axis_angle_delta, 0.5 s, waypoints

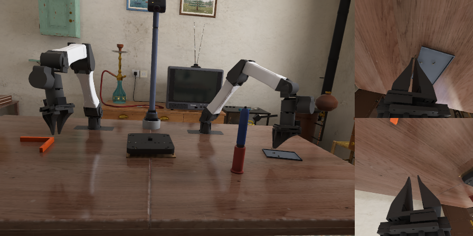R 472 -344 104, 22 19 -96, -68 74 -1, 18. L 420 518 60, 18 0 -98, -97 18 -18, 6. Camera 1360 -9 386, -97 11 -23, 10 99 7

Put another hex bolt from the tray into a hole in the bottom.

right position: 0.0 0.0 0.0; rotation: -0.55 -0.83 -0.11 0.1
left position: 1.4 -10.9 0.3; rotation: 0.30 -0.28 -0.91 28.7; gripper: 0.5
